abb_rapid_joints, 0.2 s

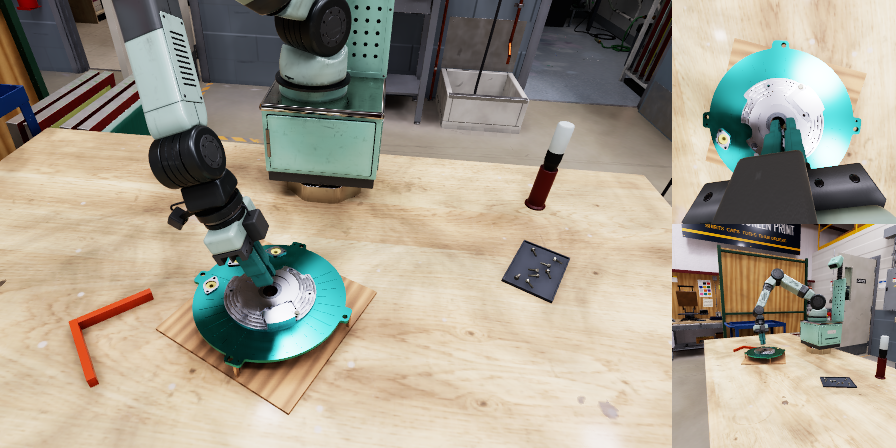R joints 39 54 34 109 -13 29 -94, 445 -45 105, -1 38 -93, 100 1 0, 8. Camera 916 107 600, -78 -6 -62, -11 99 3
MoveAbsJ [38.5,54.4,34.2,109.2,-12.7,28.6,-94.4], vmax, fine, tool0;
g_MoveTo 8.1;

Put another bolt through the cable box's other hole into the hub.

MoveAbsJ [39.6,56.2,32.9,108.0,-12.2,26.8,-93.4], vmax, fine, tool0;
g_MoveTo 0.2;
